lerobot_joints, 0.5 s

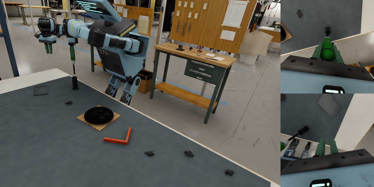R joints 112 58 -71 113 96 -106 26, 448 -292 1046, -1 1 -100, 49 -87 -1, 16. L joints 127 -7 -83 90 103 -96 69, 357 -123 1064, -1 1 -100, -50 -86 0, 33. Torso joints 428. Base. Camera 1107 1060 1466, -73 -50 -47, -61 79 10
{"right_j1.pos": 112.2, "right_j2.pos": 58.0, "right_j3.pos": -70.6, "right_j4.pos": 112.9, "right_j5.pos": 96.4, "right_j6.pos": -106.3, "right_j7.pos": 26.4, "right_grip.pos": 15, "left_j1.pos": 126.7, "left_j2.pos": -6.9, "left_j3.pos": -82.5, "left_j4.pos": 90.3, "left_j5.pos": 102.6, "left_j6.pos": -95.8, "left_j7.pos": 68.7, "left_grip.pos": 30, "t1.pos": 427.8, "forward.pos": 0.0, "left.pos": 0.0, "turn_left.pos": 0.0}

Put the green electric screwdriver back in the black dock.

{"right_j1.pos": 114.7, "right_j2.pos": 58.1, "right_j3.pos": -71.1, "right_j4.pos": 112.9, "right_j5.pos": 97.6, "right_j6.pos": -106.7, "right_j7.pos": 26.7, "right_grip.pos": 15, "left_j1.pos": 129.0, "left_j2.pos": -7.9, "left_j3.pos": -83.6, "left_j4.pos": 89.3, "left_j5.pos": 103.9, "left_j6.pos": -94.4, "left_j7.pos": 68.5, "left_grip.pos": 0, "t1.pos": 420.1, "forward.pos": 0.0, "left.pos": 0.0, "turn_left.pos": 0.0}
